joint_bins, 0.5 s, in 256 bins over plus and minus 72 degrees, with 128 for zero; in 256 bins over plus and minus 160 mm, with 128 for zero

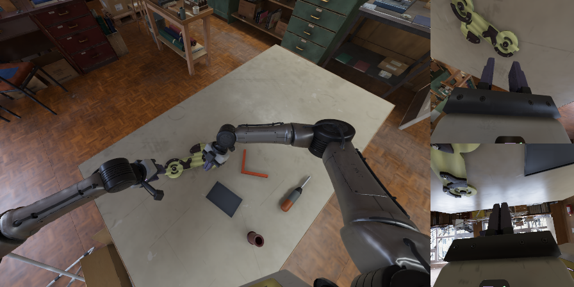R joints 68 35 -93 101 104 -57 -66, 432 -44 125, -30 55 -78, -87 -50 -1, 2. L joints 68 52 -86 125 63 -64 -84, 443 153 179, 24 -33 -92, -31 87 -39, 30. Torso joints 363. Base. Head -16 62. Camera 222 -17 733, 45 -13 -88, -27 -96 0

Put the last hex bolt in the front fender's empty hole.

128 128 128 128 128 128 128 0 128 118 118 132 105 148 88 81 129 128 128 128 128 128
